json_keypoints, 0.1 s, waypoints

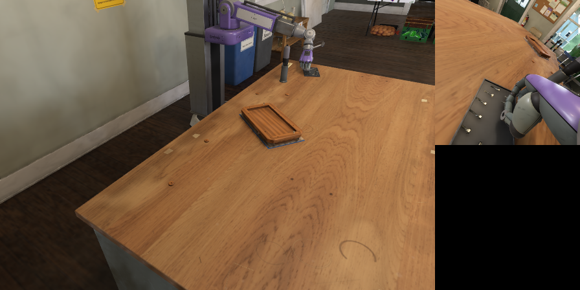R 668 -36 9, 10 2 -99, 23 -97 0, 0, tips 18 43 102, 20 54 103, 7 33 76, -8 29 68, -17 31 61. Base. Camera 1205 -1810 698, -47 67 -58, 82 57 -2
{"arm": {"points": [655.6, -39.2, 128.1, 665.4, -26.6, 8.8, 670.0, -46.0, 8.8], "thumb": [18.3, 43.3, 101.9], "index": [19.6, 54.5, 103.1], "middle": [6.8, 33.4, 75.7], "ring": [-7.9, 29.0, 68.2], "little": [-16.7, 30.5, 60.9]}, "base": [0.0, 0.0, 0.000]}

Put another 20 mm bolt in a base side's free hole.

{"arm": {"points": [669.1, -105.2, 173.6, 687.6, -94.1, 55.1, 690.0, -113.9, 55.3], "thumb": [18.2, 46.8, 100.0], "index": [20.6, 50.5, 101.1], "middle": [6.8, 32.3, 71.1], "ring": [-7.9, 29.0, 64.7], "little": [-16.2, 30.5, 59.4]}, "base": [-0.1, 0.8, 0.000]}
